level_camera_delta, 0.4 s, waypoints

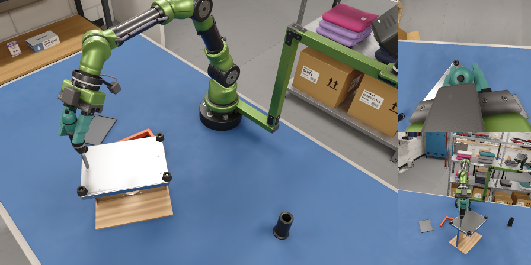R -303 581 545, -33 78 -53, -86 -1 52, 36. Camera 913, 0 72 69, 100 -1 0

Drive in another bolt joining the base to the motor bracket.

R500506500501500500464
